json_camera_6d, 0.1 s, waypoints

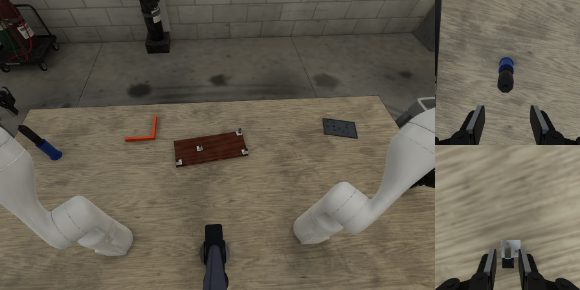R 743 147 832, 0 55 84, 97 20 -13, 25. L -698 -107 699, 0 55 84, 96 -23 15, 51. Camera 813, 0 -55 -84
{"right": {"position": [0.743, 0.147, 0.832], "rotation": [0.244, -0.810, 0.533, 0.970, 0.205, -0.133], "gripper": 0.025}, "left": {"position": [-0.698, -0.107, 0.699], "rotation": [-0.269, -0.806, 0.528, 0.963, -0.226, 0.146], "gripper": 0.051}}

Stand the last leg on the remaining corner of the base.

{"right": {"position": [0.743, 0.149, 0.836], "rotation": [0.238, -0.812, 0.533, 0.971, 0.200, -0.130], "gripper": 0.025}, "left": {"position": [-0.698, -0.107, 0.699], "rotation": [-0.269, -0.806, 0.528, 0.963, -0.226, 0.146], "gripper": 0.051}}
